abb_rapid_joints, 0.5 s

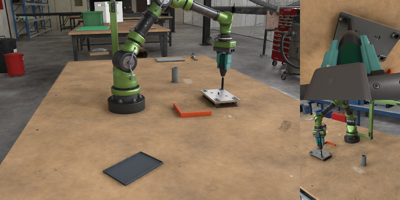R joints -21 33 -20 81 -11 80 -53, 481 65 915, 1 1 -100, 50 -87 0, 34. Camera -70 -1216 1199, 14 94 -32, 99 -15 -2
MoveAbsJ [-21.2,32.9,-20.1,81.0,-10.9,79.8,-53.0], vmax, fine, tool0;
g_MoveTo 34.4;

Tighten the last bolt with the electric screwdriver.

MoveAbsJ [-21.3,33.3,-20.0,81.2,-10.7,79.4,-52.9], vmax, fine, tool0;
g_MoveTo 0.0;
